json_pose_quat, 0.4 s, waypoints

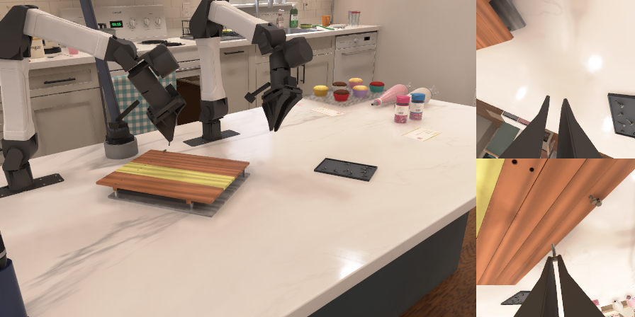R 229 51 861, 8 53 -85, -96 28 8, 6. L 379 296 874, 46 -34 -82, 17 94 -30, 13. Camera 1176 -420 1209, -75 55 -37, 60 80 -3
{"right": {"position": [0.229, 0.051, 0.861], "rotation": [0.196, -0.566, 0.777, 0.195], "gripper": 0.006}, "left": {"position": [0.379, 0.296, 0.874], "rotation": [0.250, 0.045, 0.952, -0.168], "gripper": 0.013}}

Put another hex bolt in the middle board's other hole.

{"right": {"position": [0.213, 0.008, 0.845], "rotation": [0.204, -0.491, 0.838, 0.124], "gripper": 0.000}, "left": {"position": [0.421, 0.323, 0.859], "rotation": [0.173, -0.169, 0.965, -0.100]}}
